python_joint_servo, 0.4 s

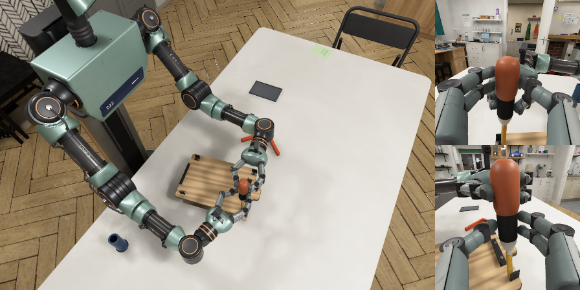R joints 41 9 51 94 -84 0, 663 -93 207, 19 98 -5, 98 -19 4, 27, tips 0 -22 146, 12 21 147, -12 21 147. L joints 42 -9 53 84 -75 5, 662 -77 253, 16 -99 3, -99 -16 -1, 27, tips 0 22 145, 12 -23 146, -12 -23 146. Torso joints 671. Base. Camera 831 -444 1088, -32 46 -83, 86 51 -5
right.servo_j([0.711, 0.155, 0.886, 1.641, -1.472, -0.003])
right.gripper.move(0.027)
right.move_thumb(0.000, -0.022, 0.146)
right.move_index(0.012, 0.021, 0.147)
right.move_middle(-0.012, 0.021, 0.147)
left.servo_j([0.741, -0.156, 0.924, 1.462, -1.317, 0.081])
left.gripper.move(0.027)
left.move_thumb(0.000, 0.022, 0.145)
left.move_index(0.012, -0.023, 0.146)
left.move_middle(-0.012, -0.023, 0.146)
torso.move(0.671)
base.move(0.000, 0.000, 0.000)

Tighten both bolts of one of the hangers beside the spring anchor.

right.servo_j([0.710, 0.155, 0.890, 1.640, -1.472, -0.001])
right.gripper.move(0.008)
right.move_thumb(0.000, 0.012, 0.127)
right.move_index(0.012, -0.007, 0.135)
right.move_middle(-0.012, -0.006, 0.135)
left.gripper.move(0.012)
left.move_thumb(0.000, -0.009, 0.129)
left.move_index(0.012, 0.002, 0.136)
left.move_middle(-0.012, 0.002, 0.136)
